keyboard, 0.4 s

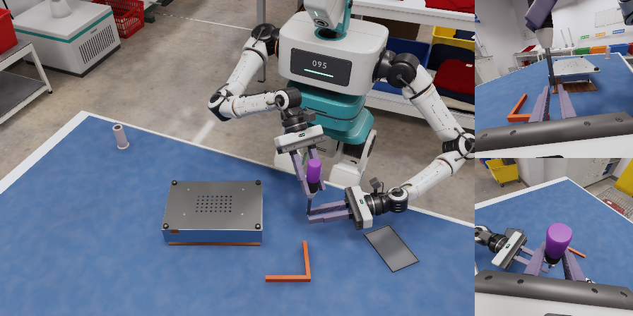R 172 863 753, 25 70 -66, -94 0 -35, 36. L 177 1004 766, -99 14 -8, -8 0 100, 20. Base. Camera 1111, -3 70 72, 100 5 0

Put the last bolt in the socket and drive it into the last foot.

R> a3 r12 w4 x35 L> d18 w1
